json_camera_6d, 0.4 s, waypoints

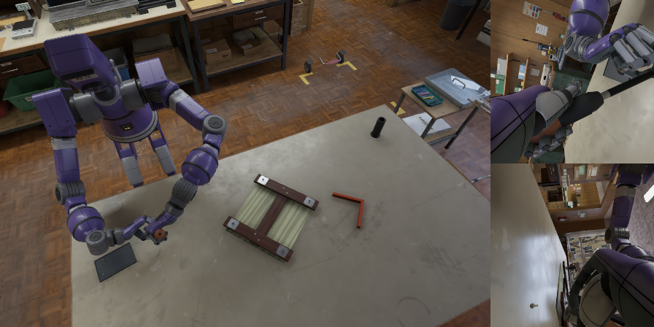R -340 272 1139, 84 41 35, 34 -91 25, 0, tips 18 41 106, 19 51 107, 7 44 64, -10 42 57. L -290 293 991, 9 97 22, 95 -15 26, 0, tips 65 -96 79, 21 -30 72, 5 -26 64, -11 -25 57. Base. Camera 1119, -5 -61 -79
{"right": {"position": [-0.340, 0.272, 1.139], "rotation": [-0.424, 0.087, 0.902, 0.340, -0.908, 0.247], "gripper": 0.000, "thumb": [0.018, 0.041, 0.106], "index": [0.019, 0.051, 0.107], "middle": [0.007, 0.044, 0.064], "ring": [-0.010, 0.042, 0.057]}, "left": {"position": [-0.290, 0.293, 0.991], "rotation": [-0.284, -0.186, 0.941, 0.955, -0.146, 0.259], "gripper": 0.000, "thumb": [0.065, -0.096, 0.079], "index": [0.021, -0.030, 0.072], "middle": [0.005, -0.026, 0.064], "ring": [-0.011, -0.025, 0.057]}, "base": [0.000, 0.000, 0.000]}

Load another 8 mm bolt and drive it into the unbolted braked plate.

{"right": {"position": [-0.330, 0.283, 1.160], "rotation": [-0.424, 0.086, 0.901, 0.342, -0.906, 0.248], "gripper": 0.000, "thumb": [0.018, 0.043, 0.104], "index": [0.019, 0.049, 0.106], "middle": [0.007, 0.044, 0.065], "ring": [-0.010, 0.042, 0.057]}, "left": {"position": [-0.278, 0.304, 1.013], "rotation": [-0.285, -0.187, 0.940, 0.954, -0.147, 0.260], "gripper": 0.000, "thumb": [0.064, -0.096, 0.080], "index": [0.021, -0.030, 0.069], "middle": [0.006, -0.029, 0.061], "ring": [-0.012, -0.027, 0.053]}, "base": [0.000, 0.000, 0.000]}
